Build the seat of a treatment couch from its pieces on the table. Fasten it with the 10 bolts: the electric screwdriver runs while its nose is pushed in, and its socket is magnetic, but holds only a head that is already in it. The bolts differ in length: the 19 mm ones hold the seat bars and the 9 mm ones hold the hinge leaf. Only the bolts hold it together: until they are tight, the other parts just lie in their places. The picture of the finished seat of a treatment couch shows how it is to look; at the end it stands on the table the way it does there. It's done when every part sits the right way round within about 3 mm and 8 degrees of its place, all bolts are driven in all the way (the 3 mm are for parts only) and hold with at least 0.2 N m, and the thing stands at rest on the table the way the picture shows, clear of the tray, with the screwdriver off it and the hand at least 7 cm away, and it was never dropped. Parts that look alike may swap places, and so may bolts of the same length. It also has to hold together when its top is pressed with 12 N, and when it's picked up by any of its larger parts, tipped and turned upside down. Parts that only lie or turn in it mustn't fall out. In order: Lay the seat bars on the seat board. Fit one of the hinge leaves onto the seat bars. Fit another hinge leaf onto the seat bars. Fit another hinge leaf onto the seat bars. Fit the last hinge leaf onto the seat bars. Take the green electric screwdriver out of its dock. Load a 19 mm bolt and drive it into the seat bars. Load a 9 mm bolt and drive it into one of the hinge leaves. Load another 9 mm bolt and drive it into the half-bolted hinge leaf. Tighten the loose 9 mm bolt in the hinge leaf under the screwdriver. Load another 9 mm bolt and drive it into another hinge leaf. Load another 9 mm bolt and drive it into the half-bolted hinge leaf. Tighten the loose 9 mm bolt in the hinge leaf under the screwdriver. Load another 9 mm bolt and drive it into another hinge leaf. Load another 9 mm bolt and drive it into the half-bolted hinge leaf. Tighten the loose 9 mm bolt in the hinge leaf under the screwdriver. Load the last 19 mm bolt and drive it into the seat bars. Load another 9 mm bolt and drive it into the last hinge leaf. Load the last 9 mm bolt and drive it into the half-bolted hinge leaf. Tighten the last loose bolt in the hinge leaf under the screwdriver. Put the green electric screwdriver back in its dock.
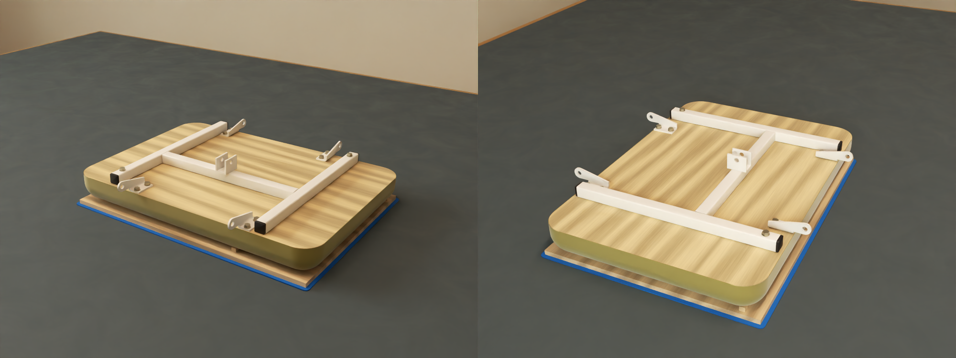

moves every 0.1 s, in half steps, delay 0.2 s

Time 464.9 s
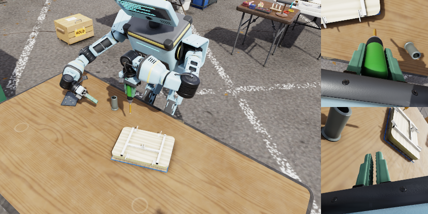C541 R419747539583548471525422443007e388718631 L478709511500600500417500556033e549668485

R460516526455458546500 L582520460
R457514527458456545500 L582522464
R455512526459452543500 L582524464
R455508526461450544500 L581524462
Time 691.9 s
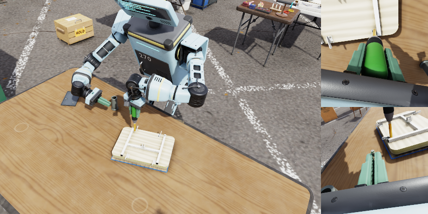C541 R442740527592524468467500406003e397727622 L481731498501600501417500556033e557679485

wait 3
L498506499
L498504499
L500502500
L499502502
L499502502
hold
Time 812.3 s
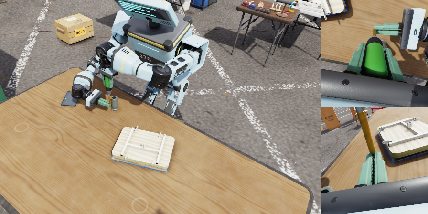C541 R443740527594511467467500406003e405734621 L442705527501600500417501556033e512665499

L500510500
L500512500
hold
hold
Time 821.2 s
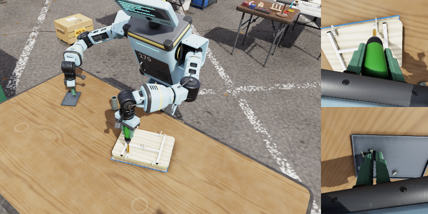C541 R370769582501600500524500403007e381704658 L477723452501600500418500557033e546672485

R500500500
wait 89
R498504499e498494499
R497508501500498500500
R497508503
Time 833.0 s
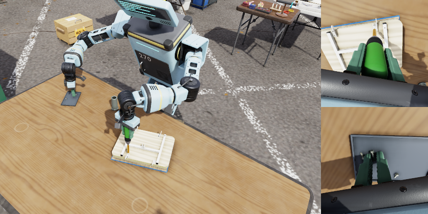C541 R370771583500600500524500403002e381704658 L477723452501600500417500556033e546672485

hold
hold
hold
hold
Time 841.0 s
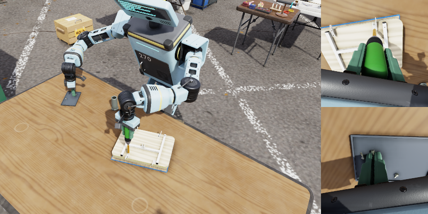C541 R370771583500600500524500403003e381704658 L477725454501600500417500556033e547673485

L497504501
L498502499
L500502500
L502504501
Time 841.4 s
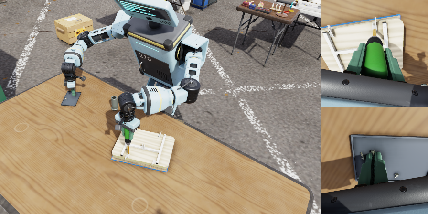C541 R370771583500600500524500403003e381704658 L477727454501600500417500556033e547674485

L502504501
L502506501
hold
hold
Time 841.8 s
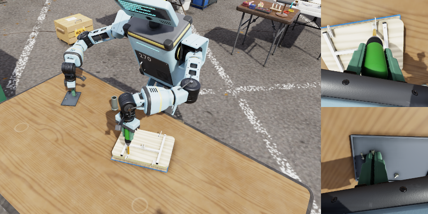C541 R370771583500600500524500403003e381704658 L477727454500600500417500556033e547674485

hold
hold
hold
hold
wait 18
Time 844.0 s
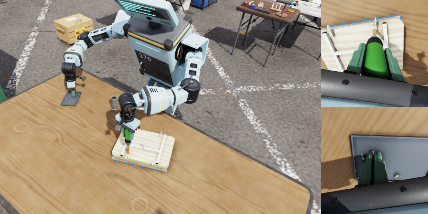C541 R370771583500600500524500403003e381704658 L477728454500600500417500556033e547674485

hold
hold
hold
hold
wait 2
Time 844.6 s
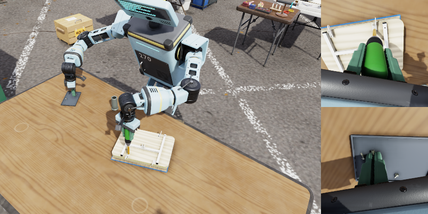C541 R370771583500600500524500403003e381704658 L477728454500600500417500556033e547674485

L499506502
hold
hold
hold
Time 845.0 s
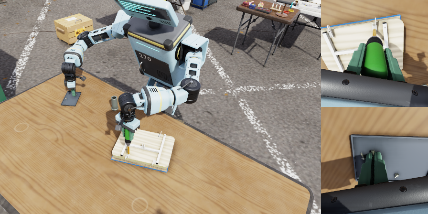C541 R370771583500600500524500403003e381704658 L477728454500600500417500556033e547674485

hold
hold
hold
hold
hold
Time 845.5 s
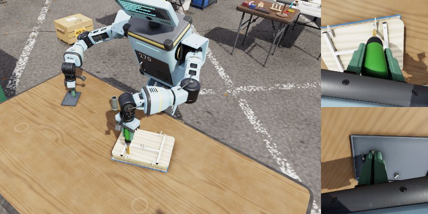C541 R370771583500600500524500403003e381704658 L477728454501600500417501556033e547674485

hold
hold
hold
hold
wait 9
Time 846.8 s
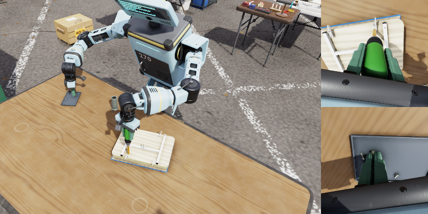C541 R370771583500600500524500403003e381704658 L477728454500600500417500556033e547674485

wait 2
L502504501
L502502501
L498496499
L498490499
L500490500
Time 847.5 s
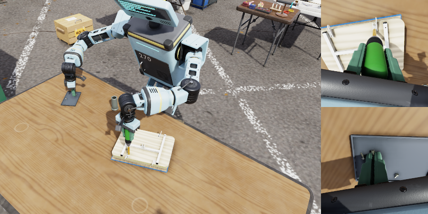C541 R370771583500600500524500403003e381704658 L477728454501600500417501556033e547674485

hold
hold
L500502500
L500504500
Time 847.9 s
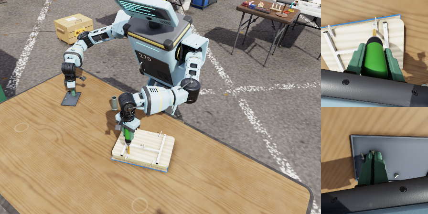C541 R370771583500600500524500403003e381704658 L477727454501600500417500556033e547674485

L500506500
hold
L497502501
hold
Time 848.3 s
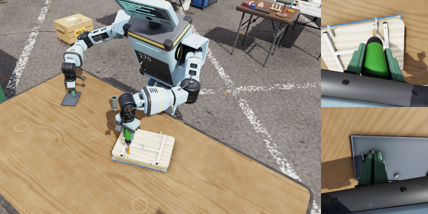C541 R370771583500600500524500403003e381704658 L477728454501600500417500556033e547674485

hold
hold
hold
hold
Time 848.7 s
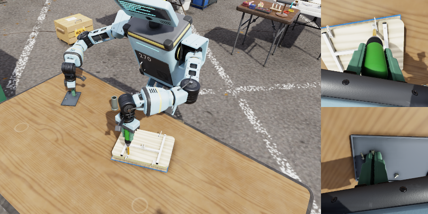C541 R370771583500600500524500403003e381704658 L477728454501600500417500556033e547675485

hold
hold
hold
hold
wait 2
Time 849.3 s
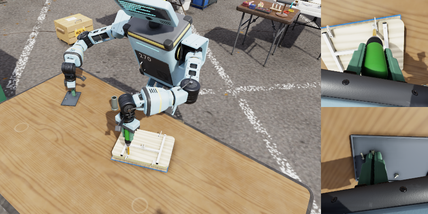C541 R370771583500600500524500403003e381704658 L477728454501600500417500556033e547675485

L500500500
L500502500
L500502500
hold
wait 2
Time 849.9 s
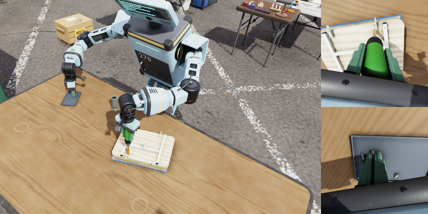C541 R370771583500600500524500403003e381704658 L477729454501600500417500556033e547675485

hold
hold
hold
hold
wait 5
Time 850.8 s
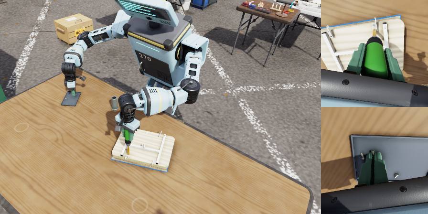C541 R370771583500600500524500403003e381704658 L477729454501600500417500556033e547675485

hold
hold
hold
hold
hold
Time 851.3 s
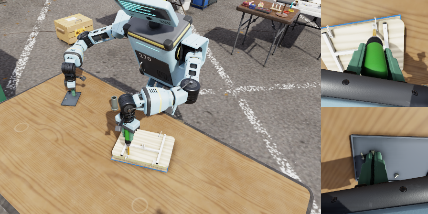C541 R370771583500600500524500403003e381704658 L477729454501600500417500556033e547675485

L503504499
hold
L503504499
L503502499
hold
L503502497
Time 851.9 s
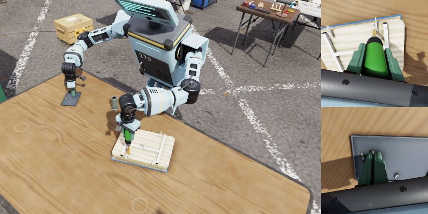C541 R370771583500600500524500403003e381704658 L477729454500600500417500556033e547675485

hold
hold
L503502499
hold
